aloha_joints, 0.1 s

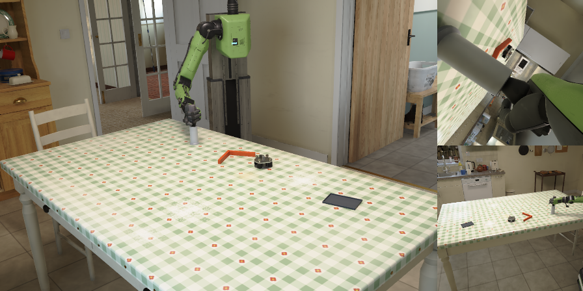R joints 1 30 83 0 -60, 598 -415 133, 76 -65 -7, 64 76 -5, 0, tips 35 63 103, 20 36 70, 5 36 69, -9 32 65. Torso joints 730. Base. Camera 2622 -756 686, -92 23 -32, 25 97 -5
[0.016, 0.516, 1.452, 0.004, -1.053, 0.00, 0.035, 0.063, 0.103, 0.020, 0.036, 0.070, 0.005, 0.036, 0.069, -0.009, 0.032, 0.065, 0.730, 0.000, 0.000, 0.000]

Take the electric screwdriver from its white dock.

[0.005, 0.563, 1.560, -0.095, -1.003, 0.00, 0.035, 0.065, 0.102, 0.020, 0.045, 0.056, 0.005, 0.043, 0.057, -0.009, 0.040, 0.051, 0.730, 0.000, 0.000, 0.000]
